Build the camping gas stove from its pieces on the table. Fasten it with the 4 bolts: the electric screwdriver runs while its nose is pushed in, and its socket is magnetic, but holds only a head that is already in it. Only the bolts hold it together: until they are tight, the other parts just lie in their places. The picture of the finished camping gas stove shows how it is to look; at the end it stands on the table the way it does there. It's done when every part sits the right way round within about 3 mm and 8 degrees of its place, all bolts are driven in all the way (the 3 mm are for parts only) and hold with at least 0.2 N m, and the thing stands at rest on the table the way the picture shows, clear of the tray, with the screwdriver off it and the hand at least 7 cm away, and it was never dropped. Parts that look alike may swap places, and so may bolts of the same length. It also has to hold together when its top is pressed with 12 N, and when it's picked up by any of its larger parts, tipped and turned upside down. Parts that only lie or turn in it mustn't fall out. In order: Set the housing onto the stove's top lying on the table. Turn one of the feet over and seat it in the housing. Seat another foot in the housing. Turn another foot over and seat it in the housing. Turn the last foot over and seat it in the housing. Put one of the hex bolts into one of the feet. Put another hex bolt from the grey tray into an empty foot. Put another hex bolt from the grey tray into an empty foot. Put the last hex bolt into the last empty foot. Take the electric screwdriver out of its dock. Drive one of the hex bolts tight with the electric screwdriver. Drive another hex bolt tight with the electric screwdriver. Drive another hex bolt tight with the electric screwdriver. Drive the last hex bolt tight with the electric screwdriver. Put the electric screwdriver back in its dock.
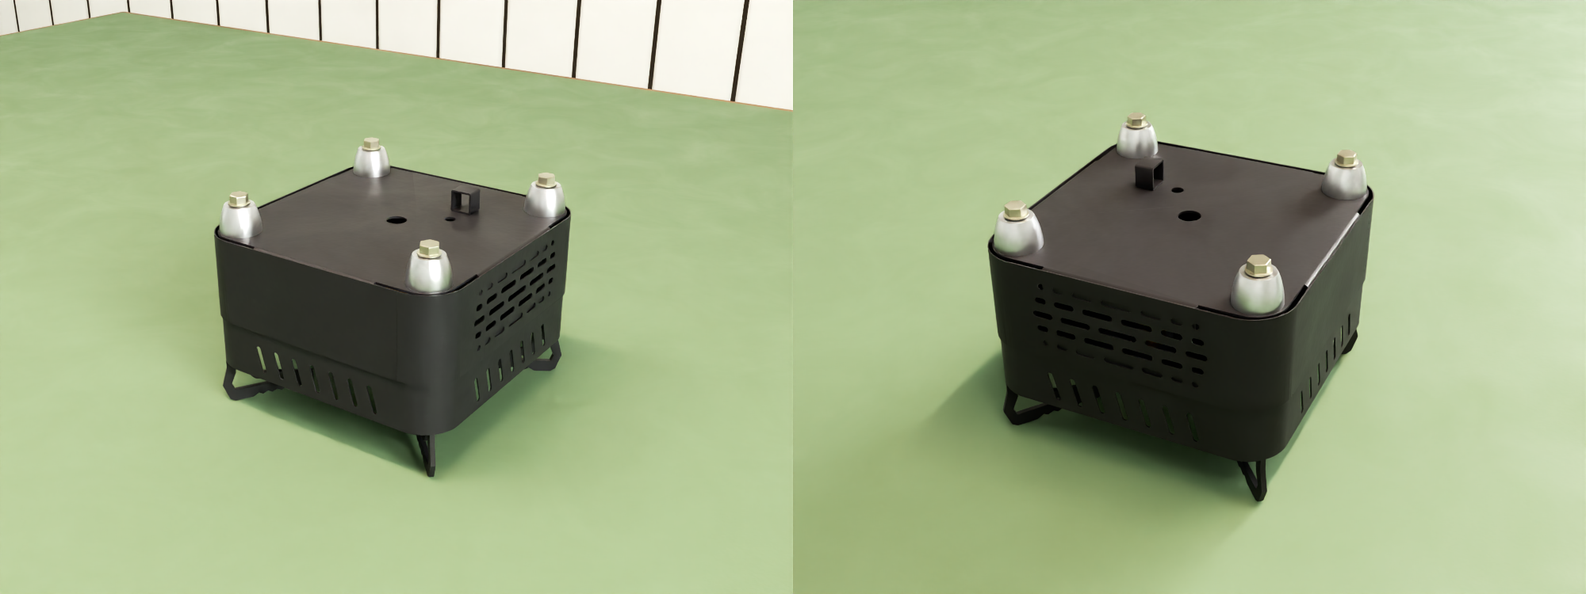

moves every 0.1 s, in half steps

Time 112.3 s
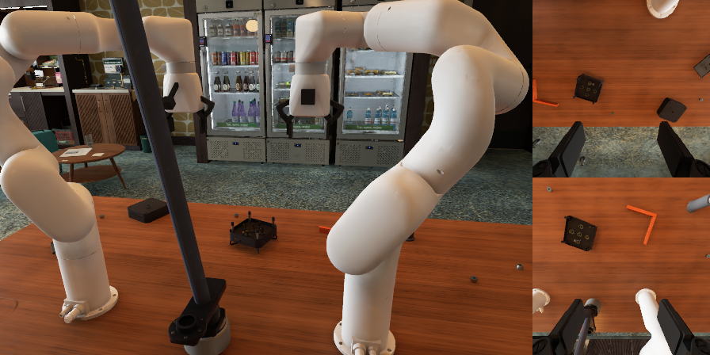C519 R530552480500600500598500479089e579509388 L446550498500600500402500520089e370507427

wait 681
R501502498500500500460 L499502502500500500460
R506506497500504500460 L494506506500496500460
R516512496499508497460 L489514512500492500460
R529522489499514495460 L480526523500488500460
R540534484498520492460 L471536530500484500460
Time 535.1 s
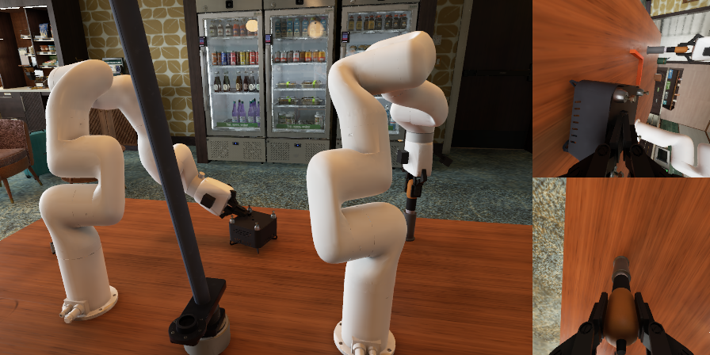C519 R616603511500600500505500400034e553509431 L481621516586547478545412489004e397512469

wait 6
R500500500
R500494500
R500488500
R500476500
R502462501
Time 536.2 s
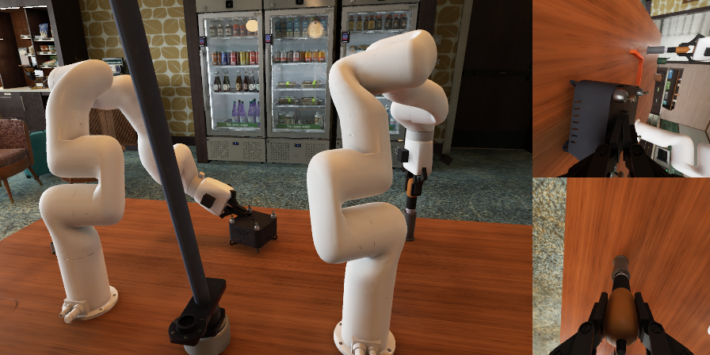C519 R615601511500600499505499400034e553509430 L481621516586547478545412489004e397512469

R502450501
R500442500
R499438502
R499436502
R496438502
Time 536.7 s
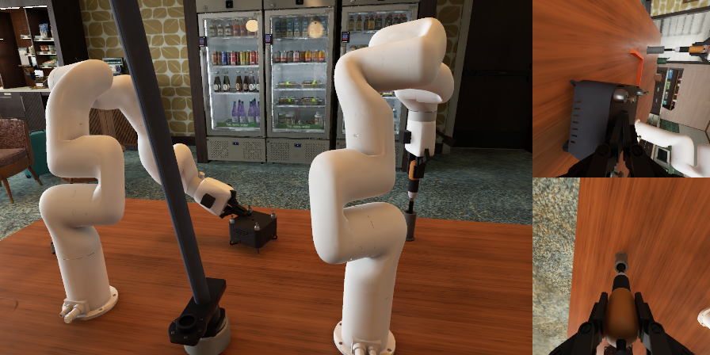C519 R616586511500600500505500400034e555507425 L481621516586547478545412489004e397512469

R492438502
R477448503
R462456506
R442468508
R426476508
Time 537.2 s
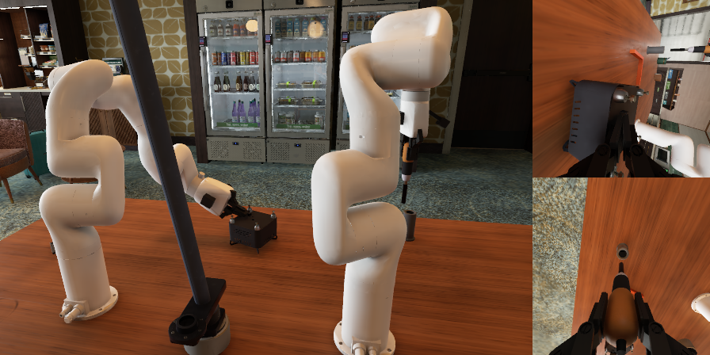C519 R608573512500600500505500400034e556505419 L481621516586547478545412489004e397512469

R411486510497500501500
R402490513
R399494511
R399494511
R398492512
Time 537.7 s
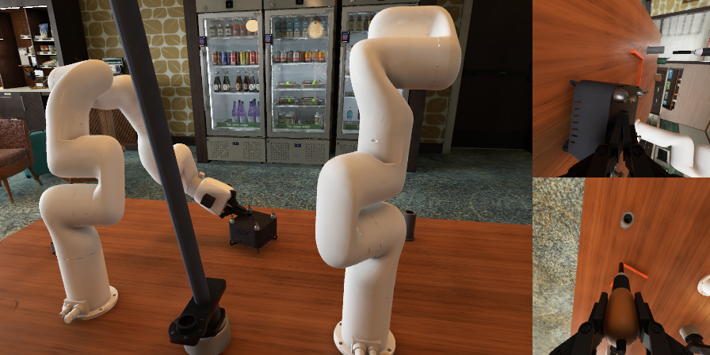C519 R582570515500600499505499400034e557504412 L481621516586547478545412489004e397512469

R396492511
R398490512499500502500
R398492512
R397492514
R398492512498498499500
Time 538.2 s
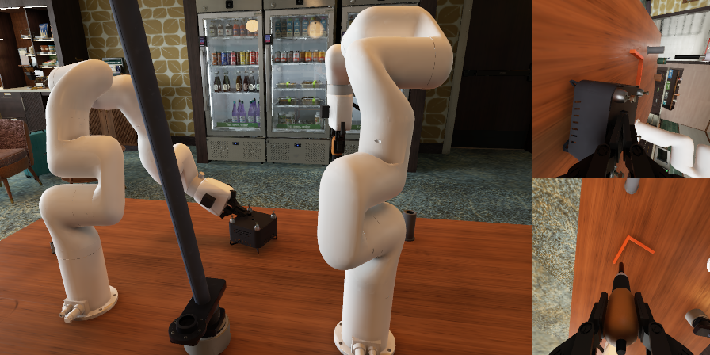C519 R554569518500600498505498400034e554504413 L481621516586547478545412489004e397512469

R397492514
R397492514
R401494512
R401492512
R396492511e454510527
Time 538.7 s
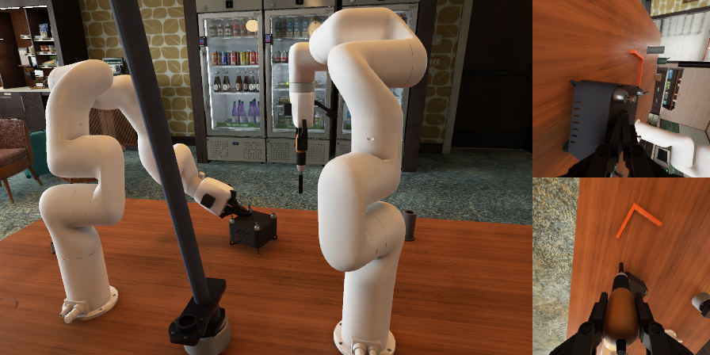C519 R526567521500600498506498400034e546505418 L481621516586547478546412489004e397512469

R401490512
R397490514499500502500
R400492513
R405496512
R413496510500500500500
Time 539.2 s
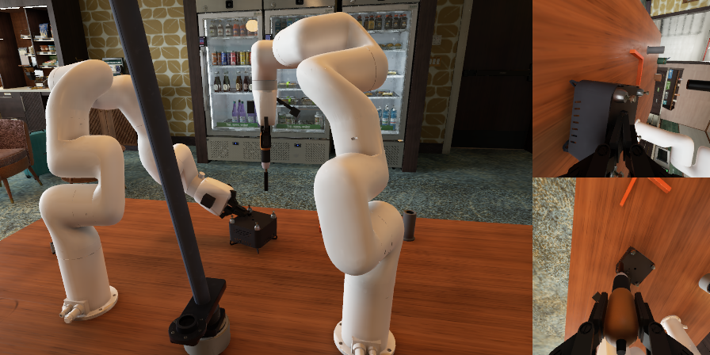C519 R498565524499600497506497400034e533510426 L481621516586547478546412489004e397512469

R435500508
R448502507
R469500505
R485502503
R493500500
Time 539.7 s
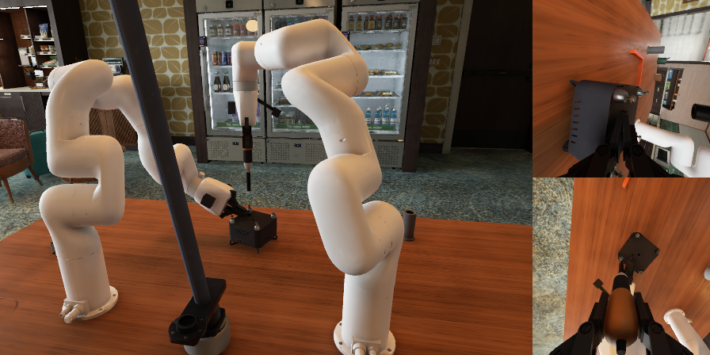C519 R486566526500600496506497400034e527514431 L481621516586547478546412489004e397512469

hold
hold
hold
hold
hold
hold
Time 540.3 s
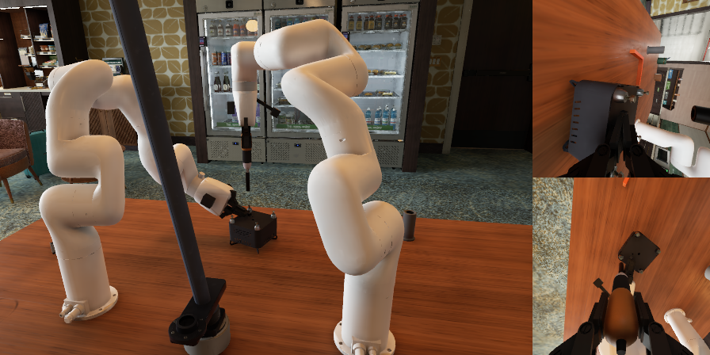C519 R486566526499600497506497400034e527514431 L481621516586547478545412489004e397512469

hold
hold
hold
hold
hold
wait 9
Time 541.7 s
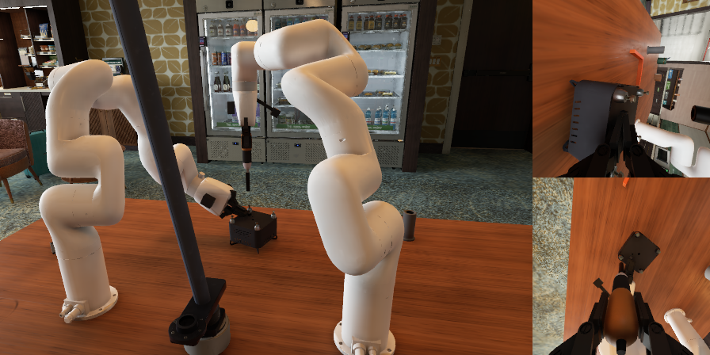C519 R486566526499600497506497400034e527514431 L481621516586547478545412489004e397512469

hold
hold
hold
hold
hold
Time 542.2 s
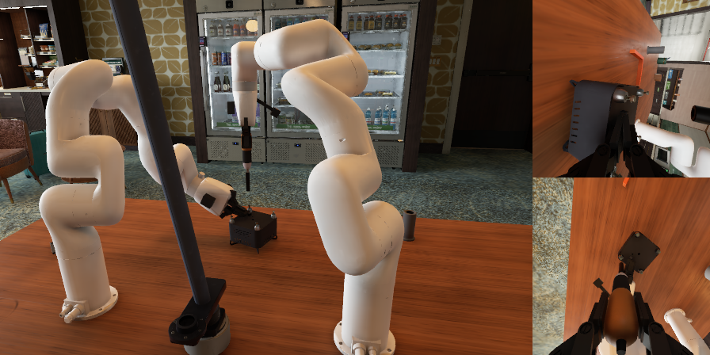C519 R486566526499600497506497400034e527514431 L481621516586547478545412489004e397512469

hold
hold
hold
hold
hold
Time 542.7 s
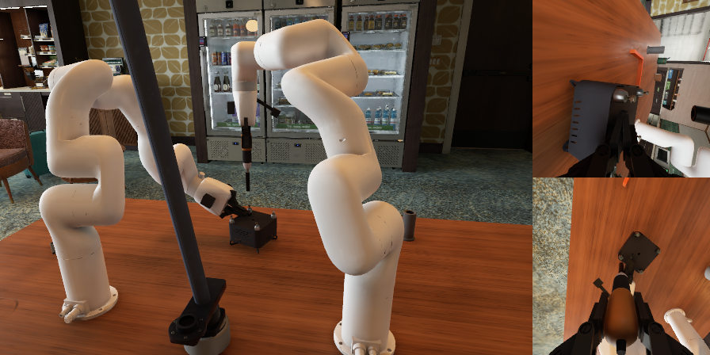C519 R486566526499600497506497400034e527514431 L481621516586547478545412489004e397512469

hold
hold
hold
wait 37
R500500500
R500502500498498499500
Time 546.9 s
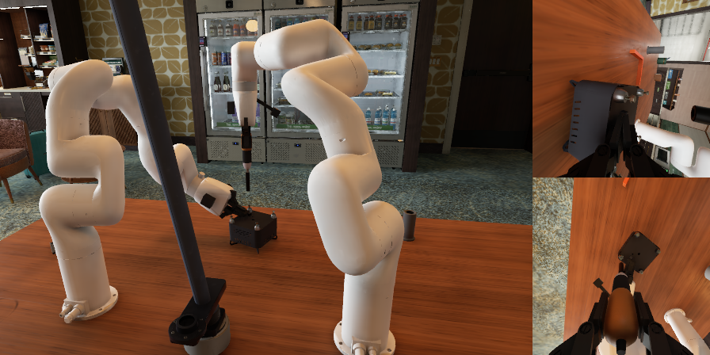C519 R486566526499600497506497400034e527514431 L481621516586547478545412489004e397512469

R500504500498492499500
R500508500500486500500
R502512501502482501500
R502516501502478501500
R500518500500474500500
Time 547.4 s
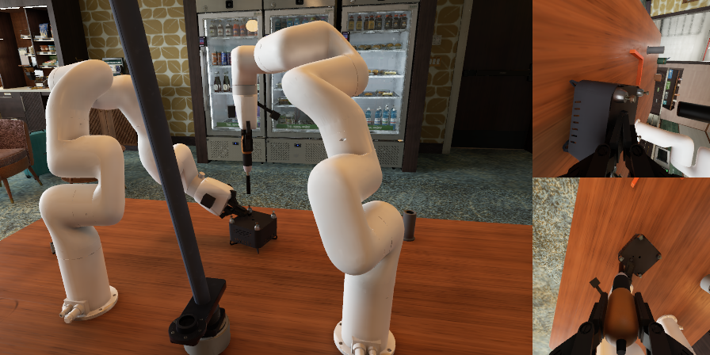C519 R486569526500600497519497402034e528514431 L481621516586547478545412489004e397512469

R501520498499472502500
R501520498499470502500
R503520499500472500500
R498518499502474501500
R500516500502480501500
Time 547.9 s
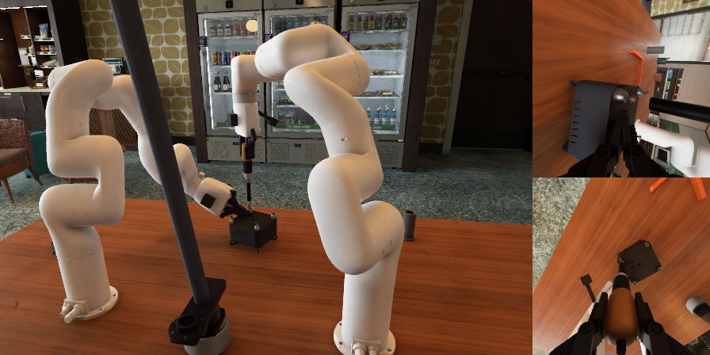C519 R486575525500600496545497411034e528513430 L481621516586547478545412489004e397512469

R502510501500486500500
R498508499500492500500
R498504499500496500500
R500500500
hold
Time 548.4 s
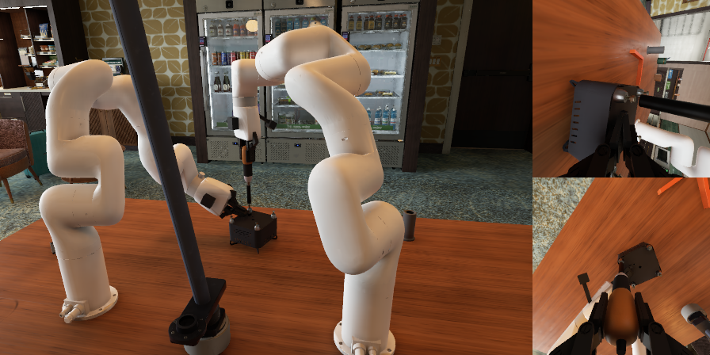C519 R486577525500600497551497414034e529513430 L481621516586547478545412489004e397512469

hold
hold
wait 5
R500498500500498500500
hold
hold
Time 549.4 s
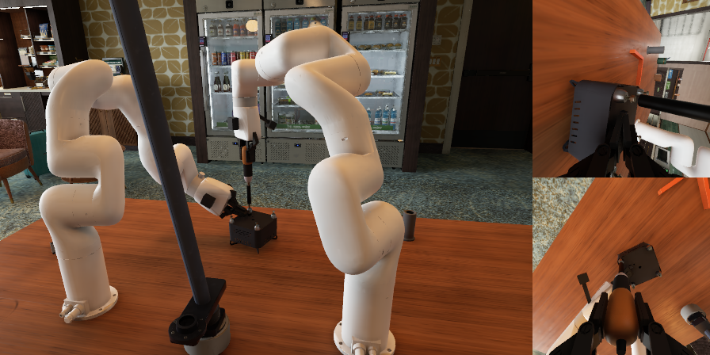C519 R486577525500600497552497415034e529513430 L481621516586547478545412489004e397512469

hold
hold
hold
hold
hold
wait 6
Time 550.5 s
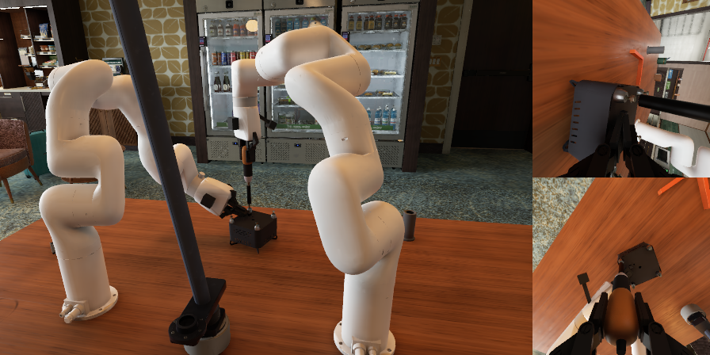C519 R486577525500600497552497415034e529513430 L481621516586547478545412489004e397512469

hold
hold
hold
hold
hold
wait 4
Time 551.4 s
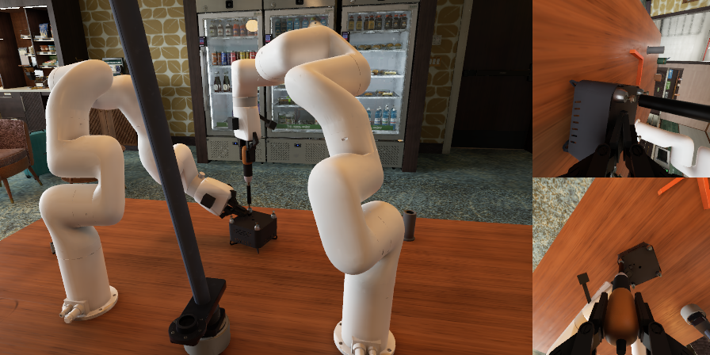C519 R486577525500600497552497415034e529513430 L481621516586547478545412489004e397512469

hold
hold
hold
hold
hold
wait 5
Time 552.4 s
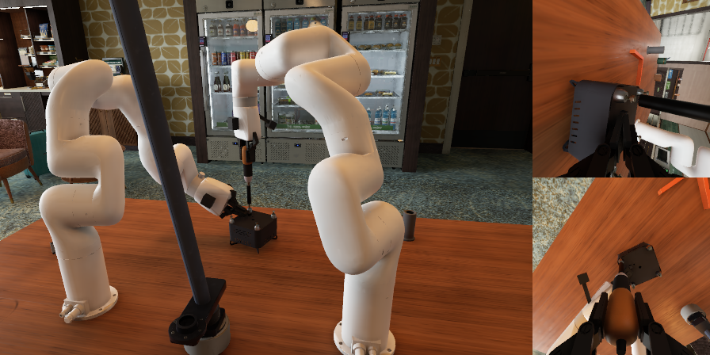C519 R486577525500600497552497415034e529513430 L481621516586547478545412489004e397512469

hold
hold
hold
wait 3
R500500500
R500504500
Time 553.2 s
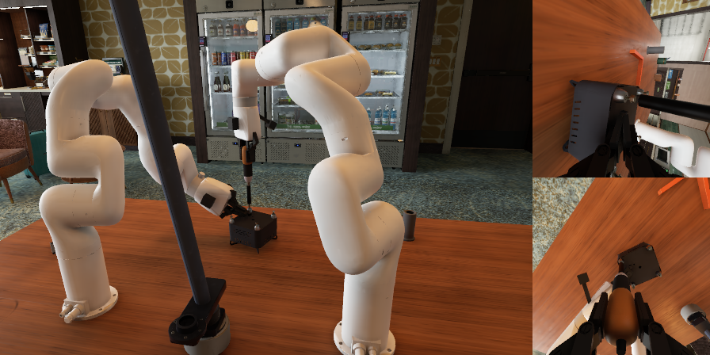C519 R486577525500600497552497415034e529513430 L481621516586547478545412489004e397512469

R498506499
R498506499
R500504500
R500504500
hold
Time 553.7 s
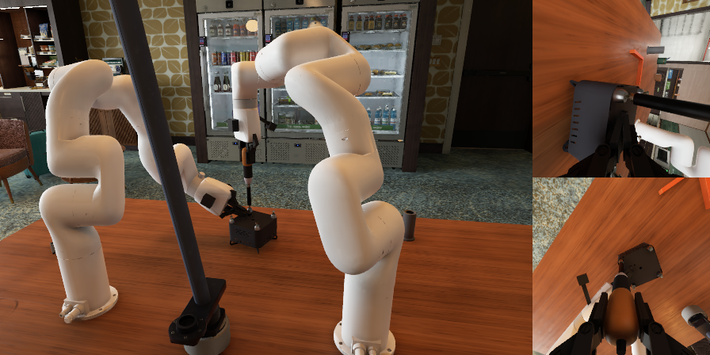C519 R486579526501600497552497414034e529513430 L481621516586547478545412489004e397512469

R499504497
hold
hold
hold
hold
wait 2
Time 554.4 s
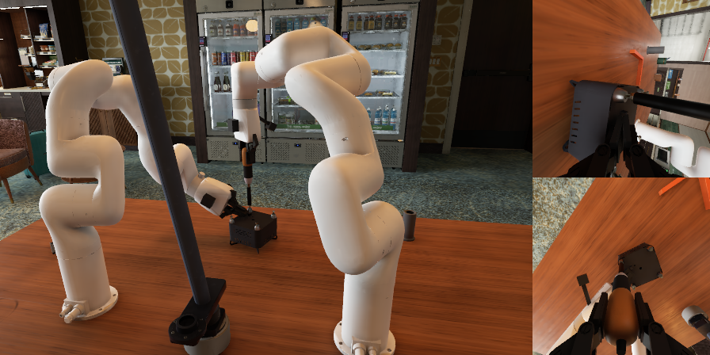C519 R486579525501600497552497414034e529513430 L481621516586547478545412489004e397512469

hold
hold
hold
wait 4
R498500499
R500498500
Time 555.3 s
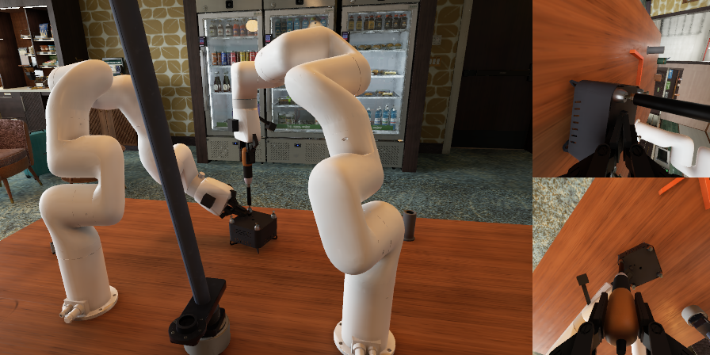C519 R486578525501600497552497415034e529513430 L481621516586547478545412489004e397512469

R500494500
R502492501
R501488503
hold
R500494500
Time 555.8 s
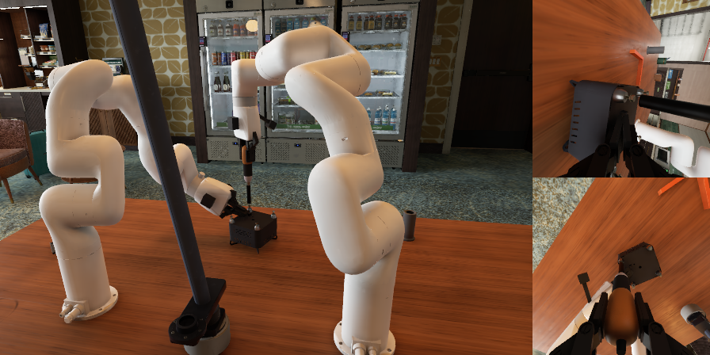C519 R486577525500600497552497415034e529513430 L481621516586547478545412489004e397512469

hold
hold
hold
hold
hold
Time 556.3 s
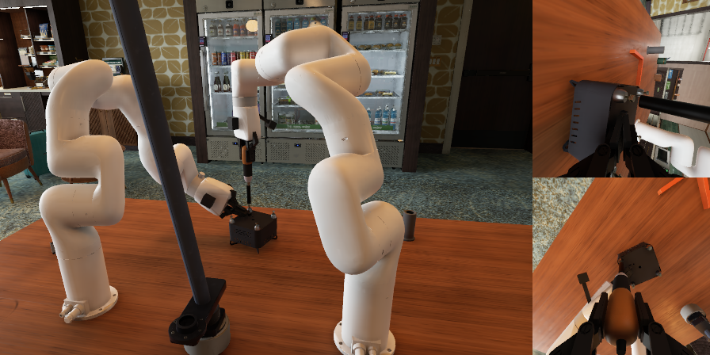C519 R486577525500600497552497415034e529513430 L481621516586547478545412489004e397512469

hold
hold
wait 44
R500498500500502500500
R500498500500506500500
R499498502498510499500
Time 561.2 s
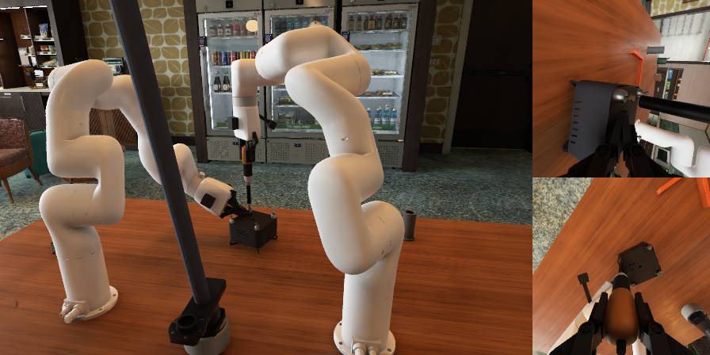C519 R486577525500600497550497413034e529513430 L481621516586547478545412489004e397512469

R499500502498514499500
R501500503498518499500
R501498503501524498500
R499498502499526497500
R497500501498526499500
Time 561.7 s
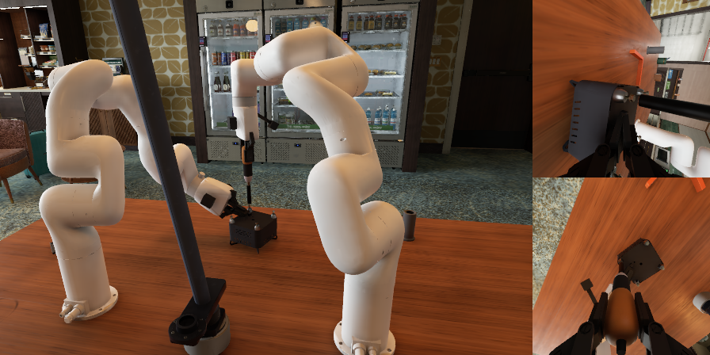C519 R486577526501600495533495406034e527514431 L481621516586547478545412489004e397512469

R498500503498524499500
R498498503501520498500
R499500502499516497500
R500498500500510500500
R500500500500504500500
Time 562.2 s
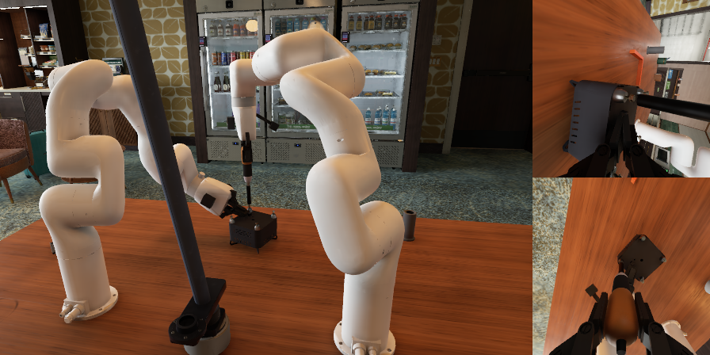C519 R486578526501600494516494401034e526515432 L481621516586547478545412489004e397512469

R500498500500502500500
hold
hold
hold
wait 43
R500500500e492502498
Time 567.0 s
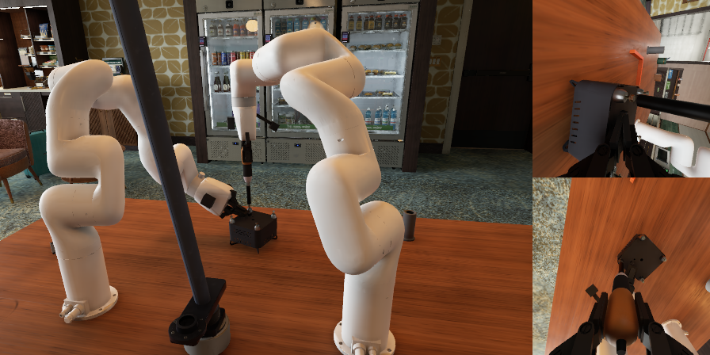C519 R486578526501600494515494401034e526515432 L481621516586547478545412489004e397512469

R500502500
R500506500
R502506501
R500504500
R500504500
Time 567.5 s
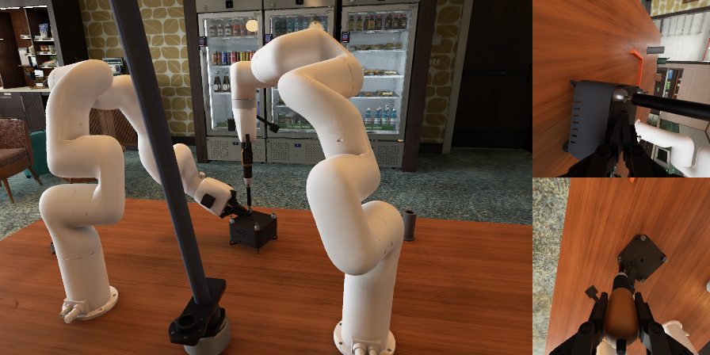C519 R486579526501600494515494401034e526515432 L481621516586547478545412489004e397512469

hold
hold
R500500500
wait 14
R501498498502500501500
R502500489506500501500
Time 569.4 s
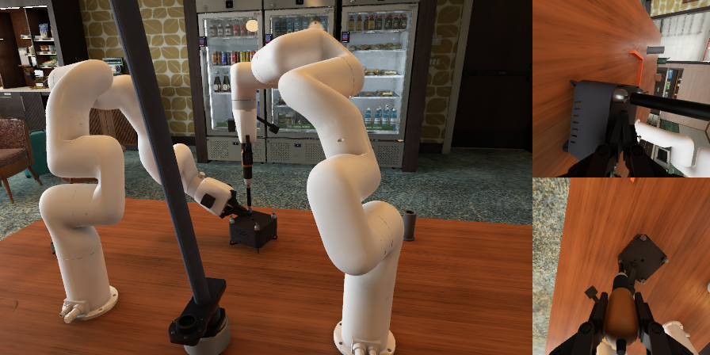C519 R486579526501600496515496401034e526515431 L481621516586547478545412489004e397512469

R504504481508500502500
R504508486506500501500
R502512492
R503516495 L499508497
R503518495
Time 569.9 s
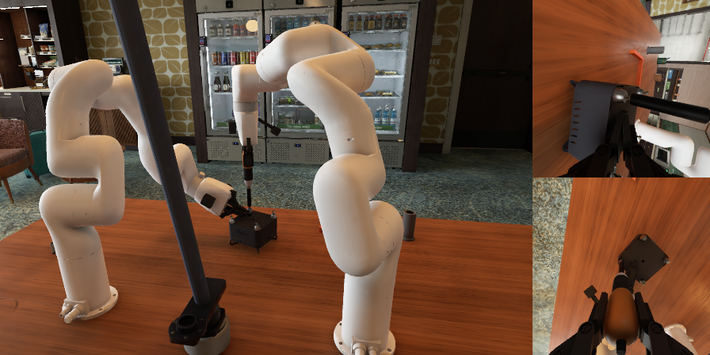C519 R486580524500600501515501401034e529511426 L481621516586547478545412489004e397512469

R502518497
R502518497
hold
hold
hold
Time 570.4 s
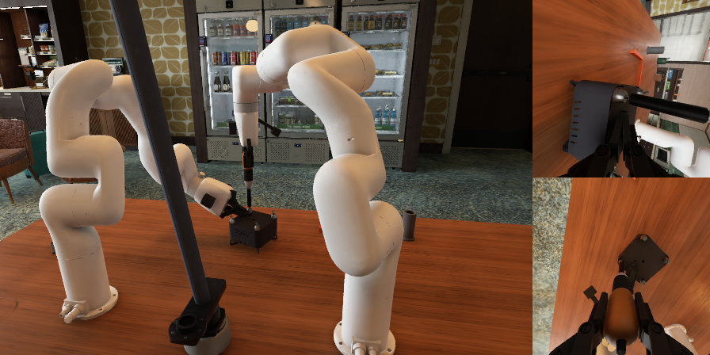C519 R486581524500600501515501401034e530511426 L481621516586547478545412489004e397512469

hold
hold
hold
R500516496
hold
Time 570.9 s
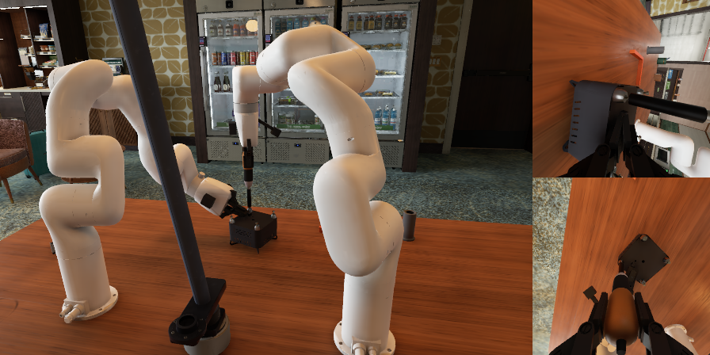C519 R486581524500600501515501401034e530511426 L481621516586547478545412489004e397512469

hold
R502516497
hold
R502516497
hold
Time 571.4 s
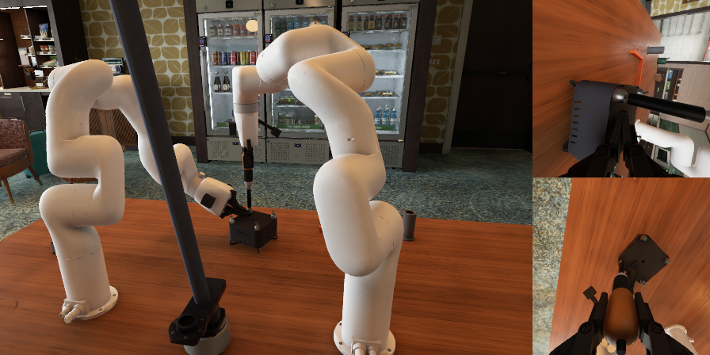C519 R486581524500600501515501401034e530511426 L481621516586547478545412489004e397512469

hold
R502516497
hold
hold
R502516497
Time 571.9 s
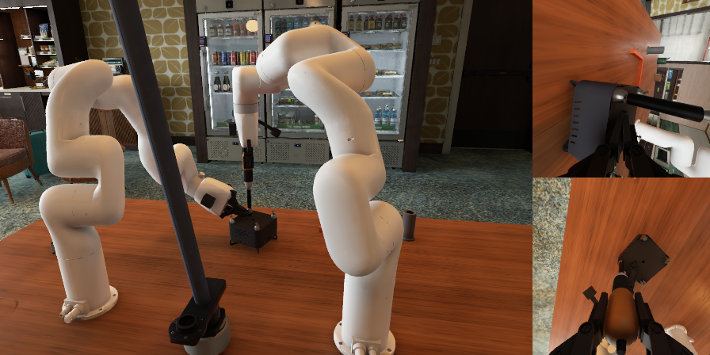C519 R486581524500600501515501401034e530511426 L481621516586547478545412489004e397512469

hold
hold
R502516497
hold
hold
